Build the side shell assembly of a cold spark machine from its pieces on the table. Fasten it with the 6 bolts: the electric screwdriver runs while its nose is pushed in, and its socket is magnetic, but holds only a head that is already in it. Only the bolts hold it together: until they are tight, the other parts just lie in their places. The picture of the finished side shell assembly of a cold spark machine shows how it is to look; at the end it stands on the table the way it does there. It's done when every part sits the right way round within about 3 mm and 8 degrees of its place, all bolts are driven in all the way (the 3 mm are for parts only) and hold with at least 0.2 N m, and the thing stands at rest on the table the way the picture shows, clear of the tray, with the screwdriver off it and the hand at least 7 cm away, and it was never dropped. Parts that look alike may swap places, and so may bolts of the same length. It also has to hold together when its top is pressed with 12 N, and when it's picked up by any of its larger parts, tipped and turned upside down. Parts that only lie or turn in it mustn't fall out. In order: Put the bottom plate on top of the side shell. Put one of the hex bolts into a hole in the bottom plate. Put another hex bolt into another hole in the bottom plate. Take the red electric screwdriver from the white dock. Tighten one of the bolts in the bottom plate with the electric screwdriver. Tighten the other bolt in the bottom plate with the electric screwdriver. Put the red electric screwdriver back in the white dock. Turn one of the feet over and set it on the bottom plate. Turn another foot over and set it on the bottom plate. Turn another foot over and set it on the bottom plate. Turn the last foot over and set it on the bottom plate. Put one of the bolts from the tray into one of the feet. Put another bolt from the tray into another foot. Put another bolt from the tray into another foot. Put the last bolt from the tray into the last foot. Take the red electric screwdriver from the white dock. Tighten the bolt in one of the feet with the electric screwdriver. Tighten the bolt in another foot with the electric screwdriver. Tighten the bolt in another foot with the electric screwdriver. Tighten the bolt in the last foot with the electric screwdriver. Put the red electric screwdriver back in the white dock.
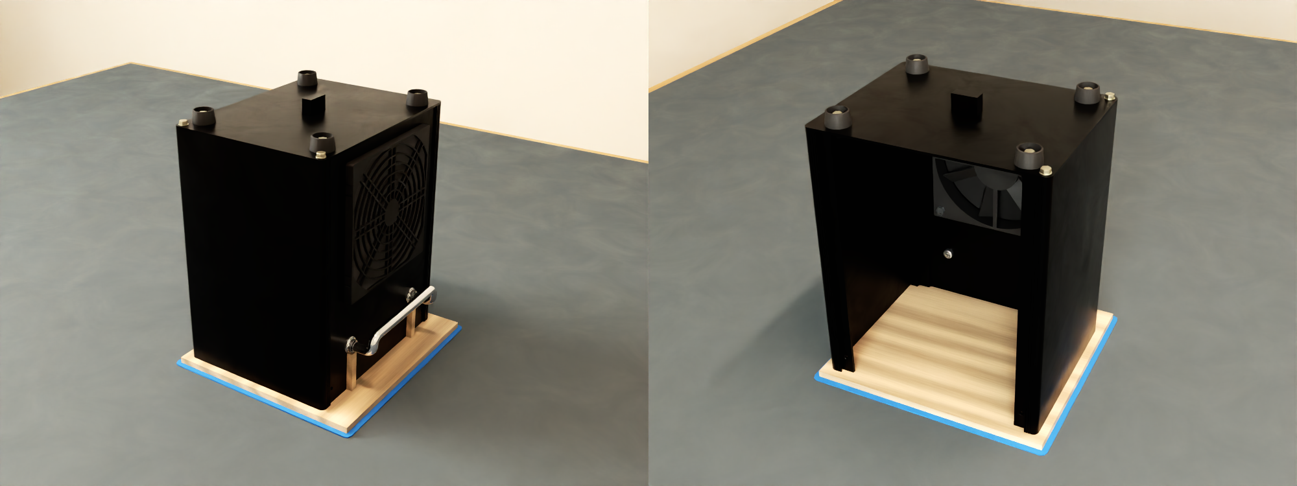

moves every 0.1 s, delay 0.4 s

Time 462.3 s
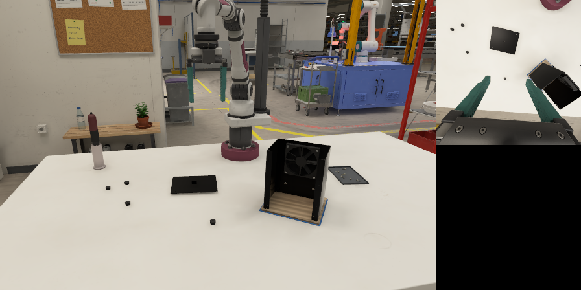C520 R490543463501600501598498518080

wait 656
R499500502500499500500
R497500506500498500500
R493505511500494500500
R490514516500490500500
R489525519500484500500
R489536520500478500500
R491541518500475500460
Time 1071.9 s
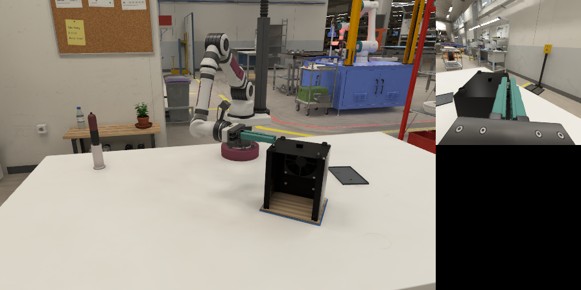C520 R539566448585500447447503415006

R500502500
hold
hold
hold
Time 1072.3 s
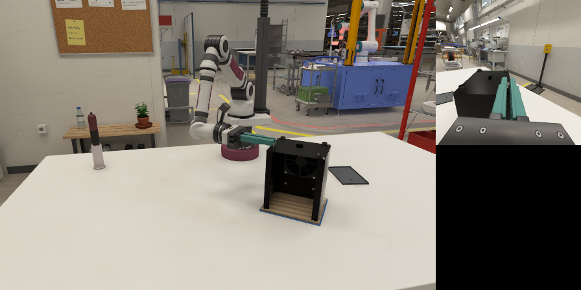C520 R539568448585499447447504415006

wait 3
R499500500
R499501500
R500501500
R501502500
hold
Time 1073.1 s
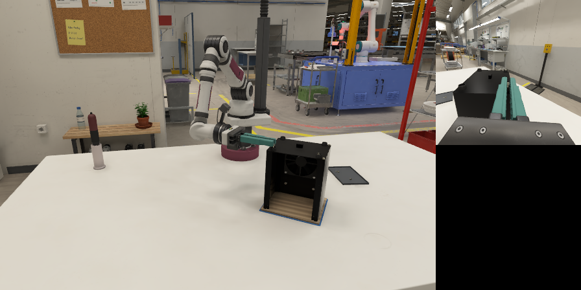C520 R539568448585500447447503415006

R500502500
R500502500
hold
hold
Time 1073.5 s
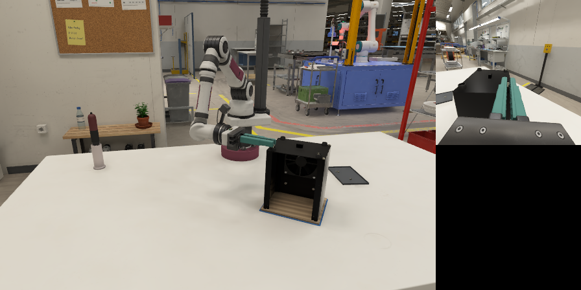C520 R539568448585500447447503415006

hold
hold
hold
hold
hold
R500500500500500500514
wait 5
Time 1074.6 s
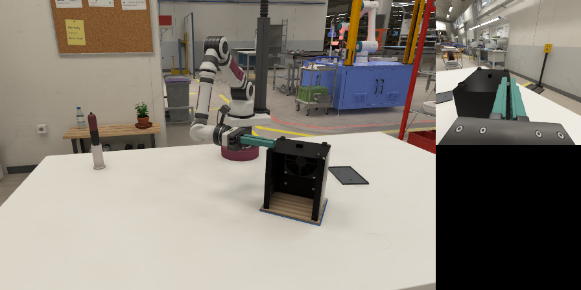C520 R539569448585500447447503415006

hold
hold
hold
hold
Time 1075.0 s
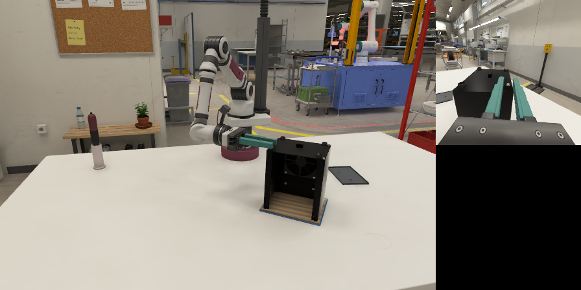C520 R539569448585500447447503415020

hold
hold
hold
hold
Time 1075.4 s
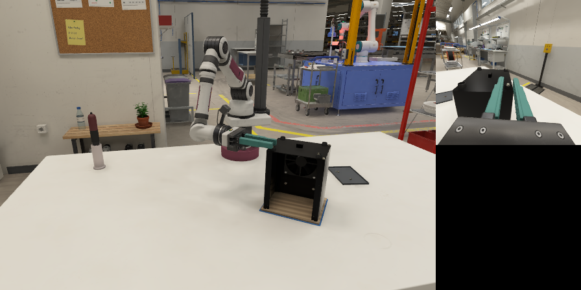C520 R539569448585500447447503415020

hold
hold
hold
hold
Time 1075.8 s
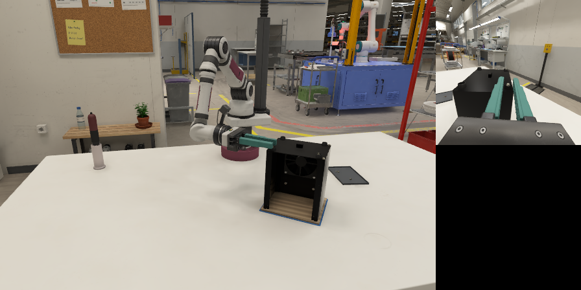C520 R539569448585500447447503415020

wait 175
R500499500
R500493500
R502487501499499501500
R511486506496493505500
R521486511494487509500
R527488515491482512500
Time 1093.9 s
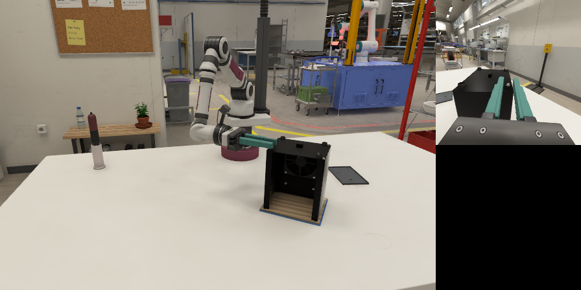C520 R539568448585500447447504415020

R528492516488479514500
R527496516487477514500
R525497516486477513500
R524499514486477512500
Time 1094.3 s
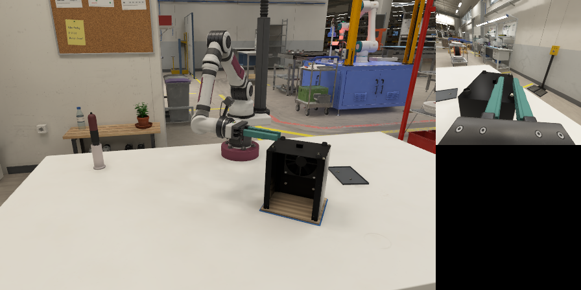C520 R545562451591505459459493409020

R523500513485477511500
R522501513485477510500
R522502512485477509500
R521503511485477508500
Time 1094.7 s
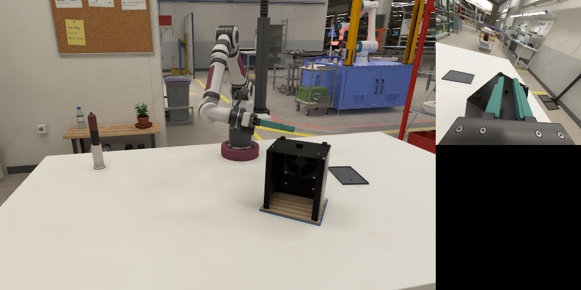C520 R557561458597519488495469405020

R519504511485476507500
R518506511484476506500
R519507511484476505493
R519507511485476504500
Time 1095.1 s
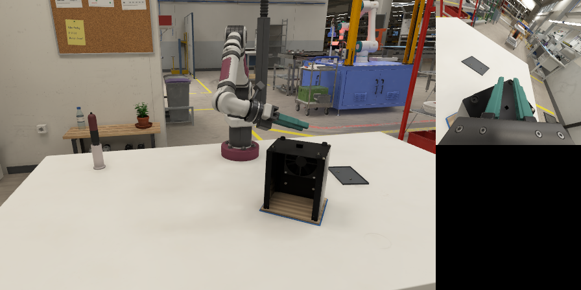C520 R566562464592535516532451419020

R518507510485476504500
R517507510485476503500
R517508510485475502500
R517509509485475501500
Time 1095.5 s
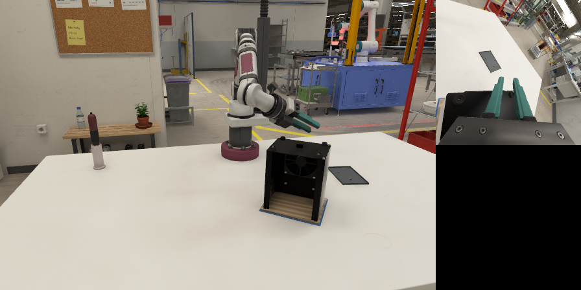C520 R572565468581547536559440446020

R516510509485475501500
R514511509486475501500
R513511508486475500500
R514512508487475499500
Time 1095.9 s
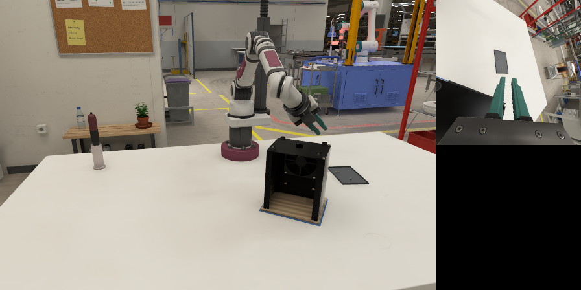C520 R581569472559562552576435492013

R514513508487474499500
R513513507487474499500
R512512507487474499500
R512512507488474499500
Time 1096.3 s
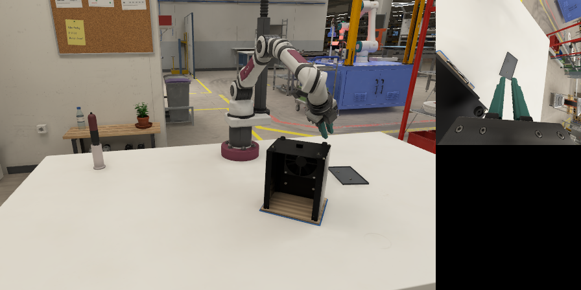C520 R587573476538574556571438534013

R513513507488474498500
R514514507489473498500
R513515507489473498500
R513515507489474497500
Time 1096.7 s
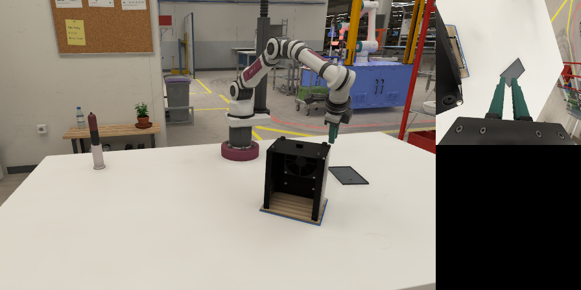C520 R592579478517584552549447570013

R512515507490473497500
R512515506490473498500
R513516506490473498500
R513516506490473498500
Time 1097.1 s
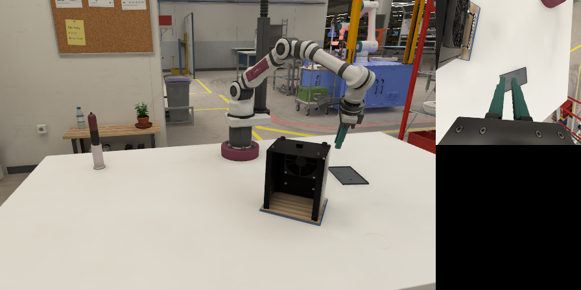C520 R598585481500591541514460591013

R513517507490473497500
R513518507491472497500
R514518508491472498500
R515519509491473498500
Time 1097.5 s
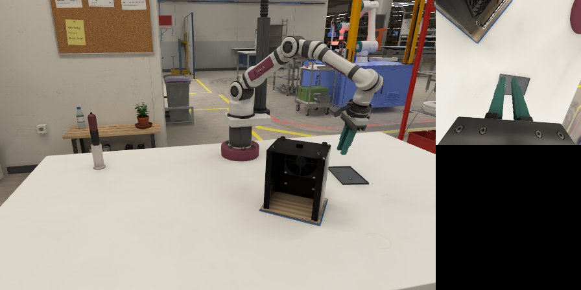C520 R604592484489596525474473593013

R515520509491473498500
R515521509491472498500
R515523509492473498500
R515524509493477498500
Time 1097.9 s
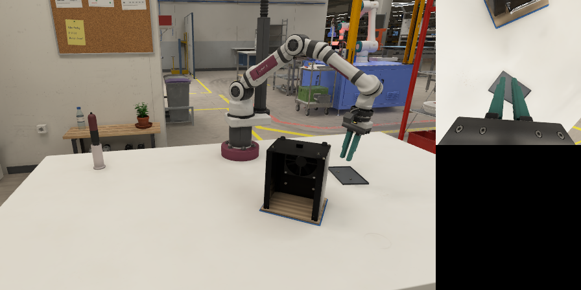C520 R610600487486599506436486576013

R513523508495482498500
R507519505497490499500
R502513501
R500508500
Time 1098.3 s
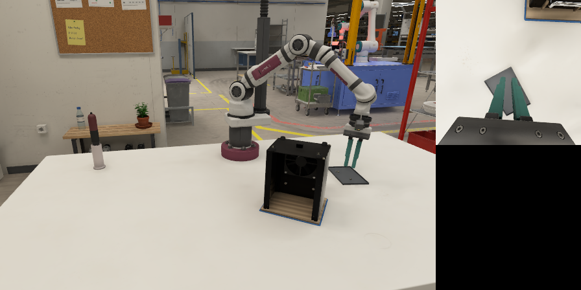C520 R617610491489599489411495545013

hold
hold
hold
hold
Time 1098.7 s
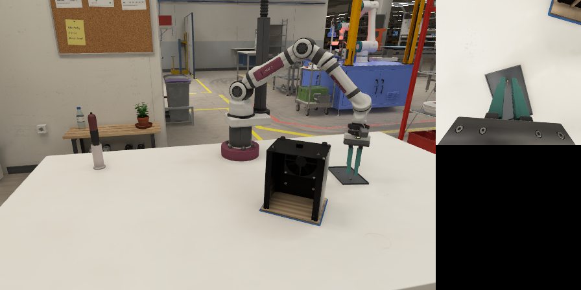C520 R620617493492598484406498533013

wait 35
R500502500500499500500
R500506500500497500500
R501509499500496500500
R501509499
R500507500
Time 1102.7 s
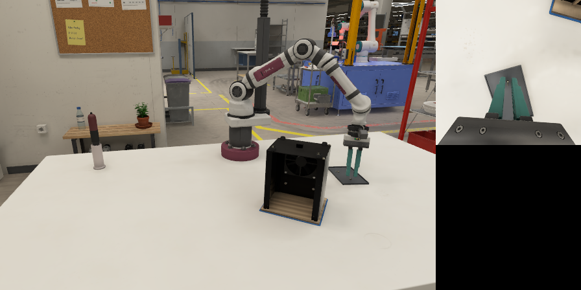C520 R620618493492598484406498533013

R500504500
hold
hold
hold
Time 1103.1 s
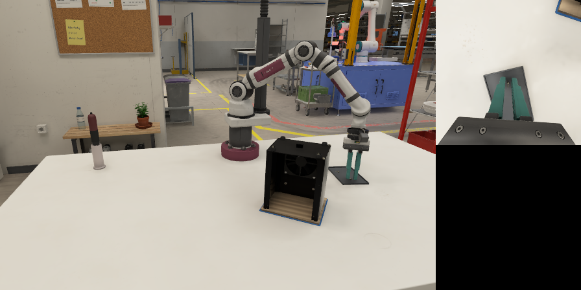C520 R620621492493598483405498530013

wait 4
R500501500500500500487
hold
R500500500
hold
hold
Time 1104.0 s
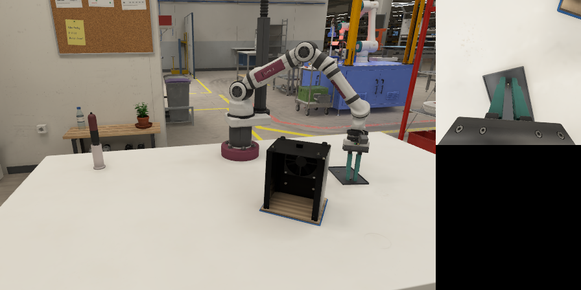C520 R620622492493598483405498530013

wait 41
R500497500
R500490500
R497481498498500500500
R491473493494501502500
R484465487488502505500
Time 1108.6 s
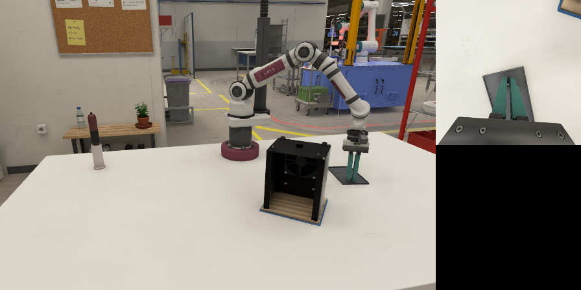C520 R620622492493598483405498530006

R478458482482502508500
R475455480477503510500
R475456479474504510500
R477458478472504511500
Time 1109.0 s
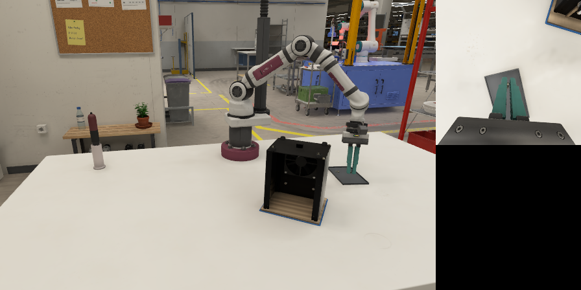C520 R617610489491596474405499531006

R479460478472503511500
R479461478472503511500
R477462478471504511500
R475463478471504510500
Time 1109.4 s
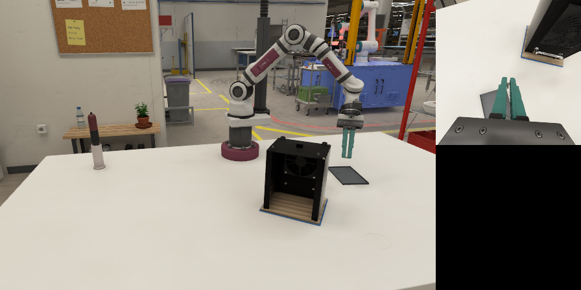C520 R606591480477579443407498536006

R473465476471503510500
R470469473472503510500
R467474471474503510500
R468483472478503509500
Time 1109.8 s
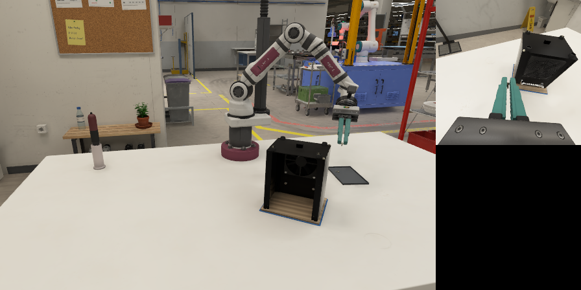C520 R596574471465546419408501540006

R473494476483502506500
R480503483489501503500
R490508492495501502500
R497507498
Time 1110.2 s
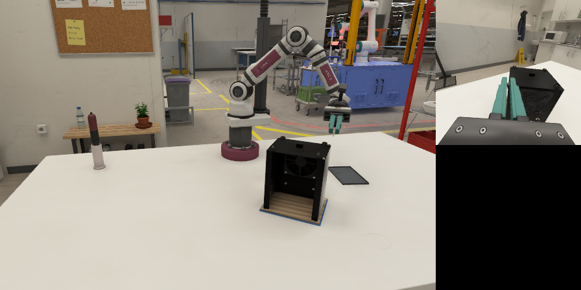C520 R583563459458510410410504543006

R500504500
hold
R500500500
hold
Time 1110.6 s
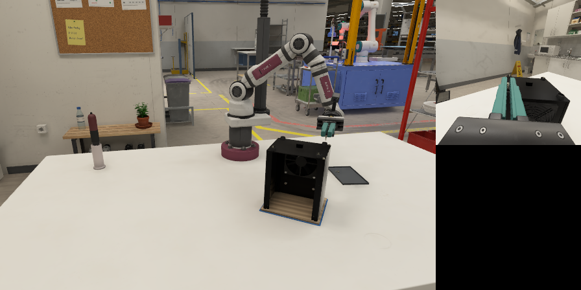C520 R578565454456499410410505543006

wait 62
R499502500
R498503500
R499504500
R500504500
R500503500
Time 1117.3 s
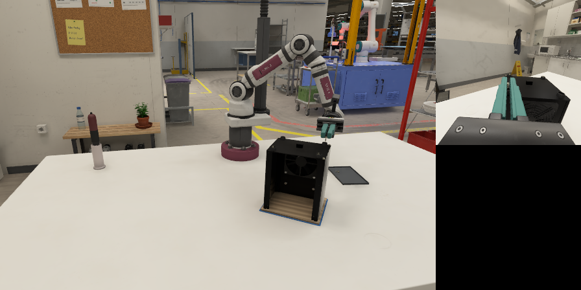C520 R578565454456499410410505543006

R499503499
hold
R500501499
hold
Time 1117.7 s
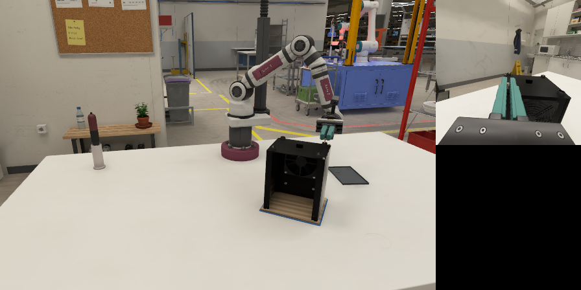C520 R577567454456499410410505543006

R500500500
R500500501
R500501501
hold
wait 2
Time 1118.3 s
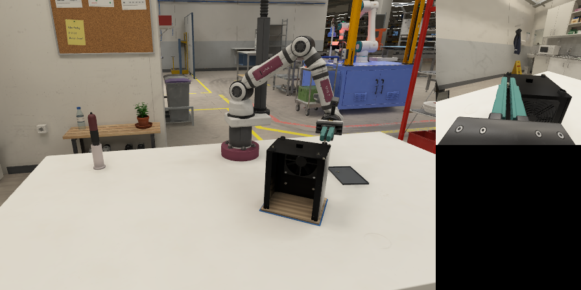C520 R577568454456499410410505543006

R500501500
hold
R501501500
R501502500
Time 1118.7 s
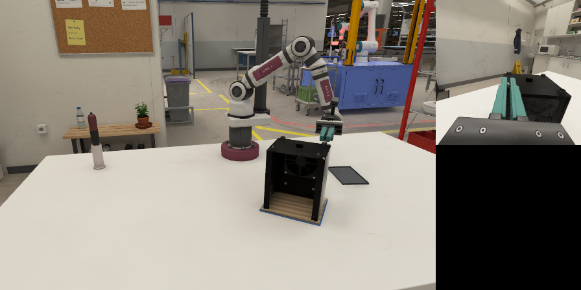C520 R577568454456499410410505543006

hold
hold
hold
hold
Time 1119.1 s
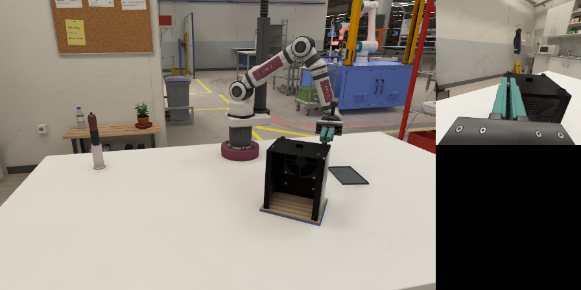C520 R578569454456499410410505543006

hold
hold
hold
hold
R500500500500500500514
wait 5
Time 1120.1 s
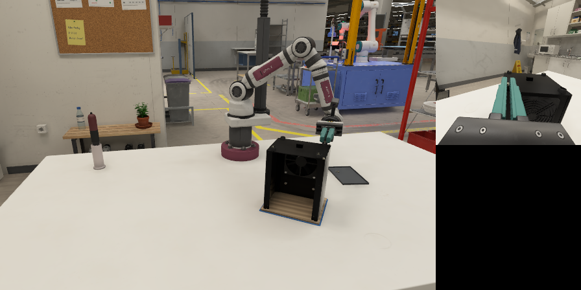C520 R578569454456499410410505543010

hold
hold
hold
hold
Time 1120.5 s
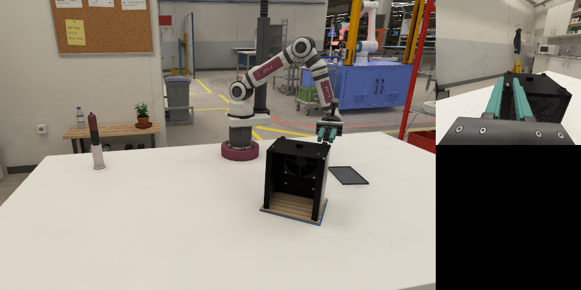C520 R578569454456499410410505543020

hold
hold
hold
hold
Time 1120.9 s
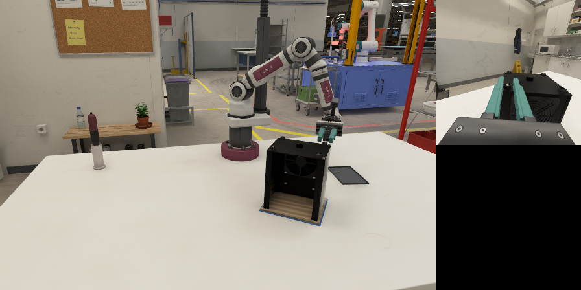C520 R578569454456499410410505543020

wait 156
R500496500
R499489500
R503486506502498500500
R512489518507495501500
R520496528513492502500
R526505534518489503500
R527513535522486503500
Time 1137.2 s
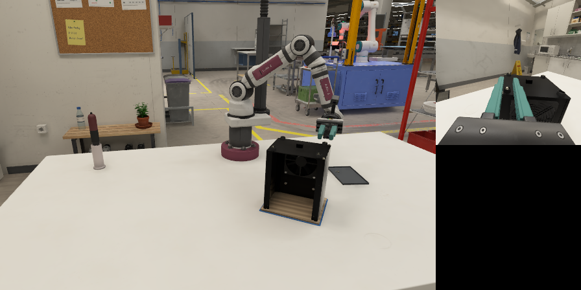C520 R578565455458501409410504542020

R525519532523485503500
R522523529524485503493
R521525528524485503500
R520527527525485503500
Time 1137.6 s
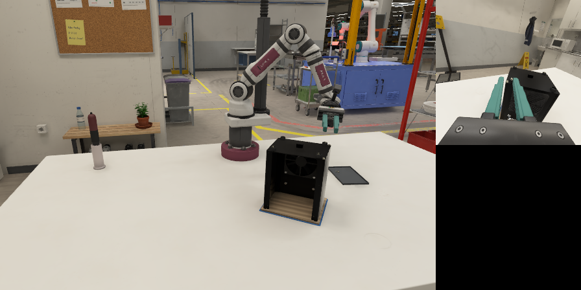C520 R588567469472522407404492527020

R519528524525485503500
R518528523524485503500
R517528523524485503500
R517530523525485502500
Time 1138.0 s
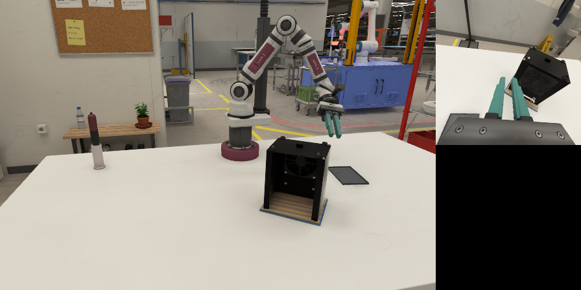C520 R597578482490552415402482500013

R518531523525485502500
R518530522523485502500
R516529522521486502500
R515528521519488501500
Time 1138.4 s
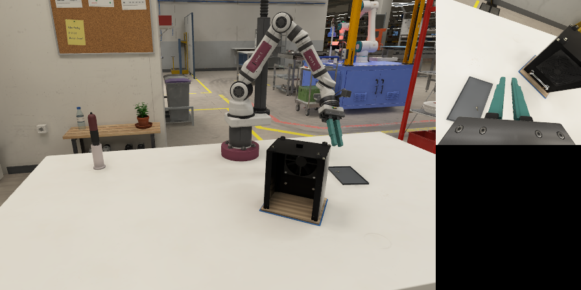C520 R604590492502578438406481473013

R516528520517489501500
R515528519515490501500
R513528518513492501500
R509524513509495500500
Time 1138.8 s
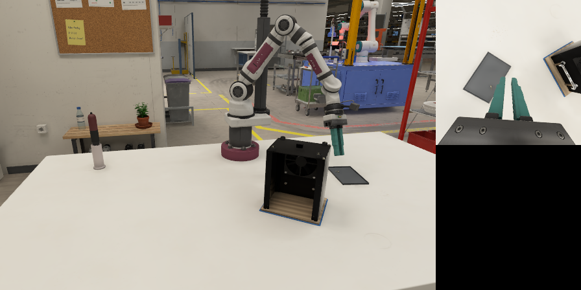C520 R611603502508593465414489450013

R504518505
R501511501
R500505500
R500501500500499500500
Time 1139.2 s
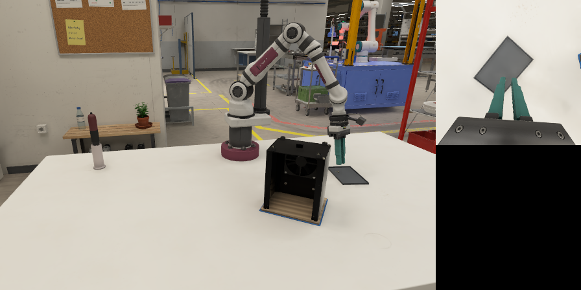C520 R616613509509598482420497440013

hold
hold
hold
hold
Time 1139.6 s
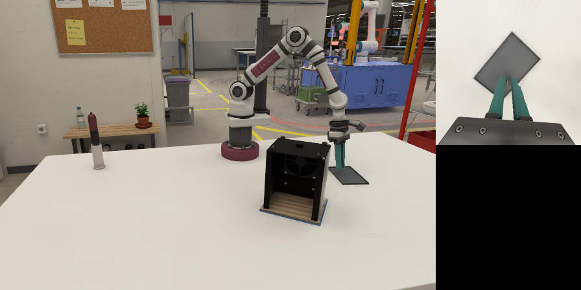C520 R617617510510598484421498439013

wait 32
R500501500
R500505500
R501508499500499500500
R501509499
R500508500
R499506501
R499504500
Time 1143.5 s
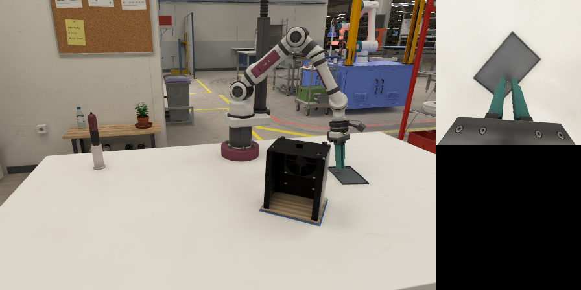C520 R617619510510598485421498439013

hold
R501500500
hold
R500500500
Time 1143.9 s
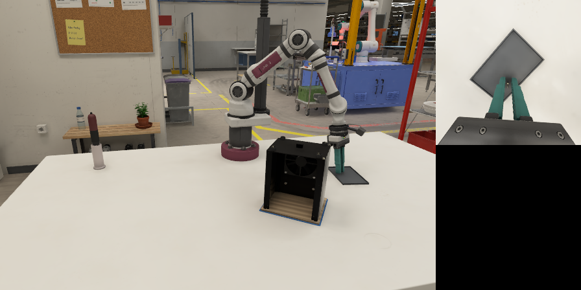C520 R617622510510598485421498438013

hold
hold
hold
R500500500500500500487
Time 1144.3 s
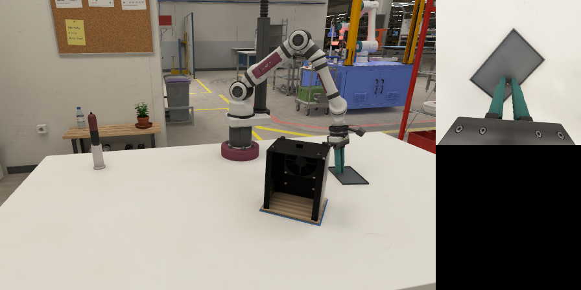C520 R617622510510598485421498438013

hold
hold
hold
hold
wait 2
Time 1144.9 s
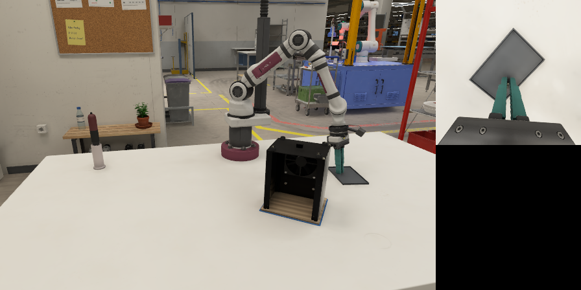C520 R617622510510598485421498438006

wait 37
R500497500
R500490500
R497482497499501500500
R489474493495504500500
R481470489490507500500
R476469486487510501500
R473469485484512502500
R472468484481514502500
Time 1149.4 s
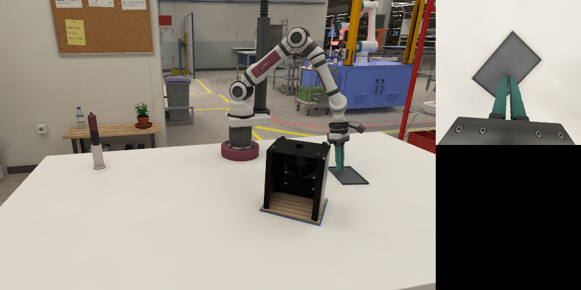C520 R616616509510598483421498439006

R471467483478516501500
R471467482476517501500
R471467482475518501500
R471468482475518501500
